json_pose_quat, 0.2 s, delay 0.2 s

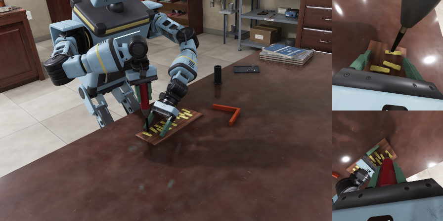R 550 -225 190, 0 -1 -100, -35 -94 1, 33. L 554 -198 27, 3 -77 -63, -100 -4 0, 89. Base. Camera 1437 -889 731, -66 58 -48, 69 72 -8
{"right": {"position": [0.550, -0.225, 0.190], "rotation": [0.004, 0.984, -0.177, -0.002], "gripper": 0.033}, "left": {"position": [0.554, -0.198, 0.027], "rotation": [0.296, 0.653, -0.625, 0.309], "gripper": 0.089}, "base": [0.000, 0.000, 0.000]}

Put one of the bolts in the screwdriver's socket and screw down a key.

{"right": {"position": [0.535, -0.235, 0.191], "rotation": [0.004, 0.984, -0.178, -0.002], "gripper": 0.000}, "left": {"position": [0.553, -0.198, 0.024], "rotation": [0.296, 0.655, -0.625, 0.305]}}
